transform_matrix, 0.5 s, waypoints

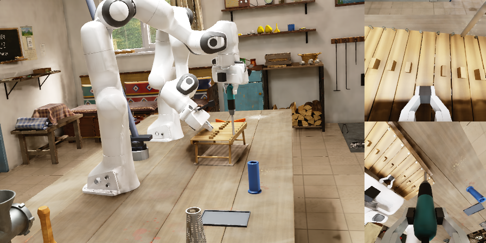R 470 -66 308, 0 0 -100, 71 -70 0, 31. L 354 18 131, 73 -1 -69, -1 -100 1, 0. Camera 720 -1784 579, -26 94 -22, 97 24 -9
right matrix: 0.703 0.711 -0.004 0.470 0.711 -0.703 -0.003 -0.066 -0.005 -0.001 -1.000 0.308; gripper: 0.031
left matrix: 0.687 -0.010 0.727 0.354 -0.002 -1.000 -0.012 0.018 0.727 0.006 -0.687 0.131; gripper: 0.000

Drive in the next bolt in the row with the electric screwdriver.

right matrix: 0.704 0.711 -0.001 0.470 0.711 -0.704 -0.003 -0.066 -0.003 0.002 -1.000 0.303; gripper: 0.000
left matrix: 0.692 -0.009 0.722 0.353 -0.004 -1.000 -0.009 0.019 0.722 0.004 -0.692 0.126
